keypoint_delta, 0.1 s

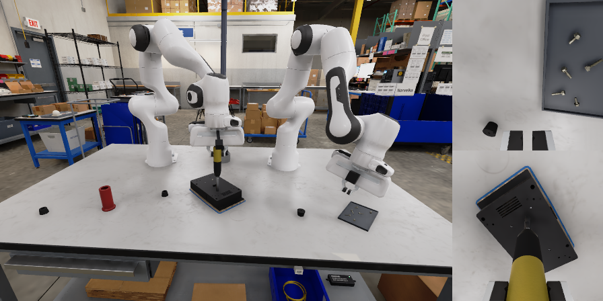R -32 279 742, 0 100 0, -99 0 -11, 30. L 450 395 671, -27 96 2, 65 20 -73, 7. Camera 487, 0 34 94, 100 -1 0

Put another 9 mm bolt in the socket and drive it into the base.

R499506501471500496531500502 L513523511533504489543511507
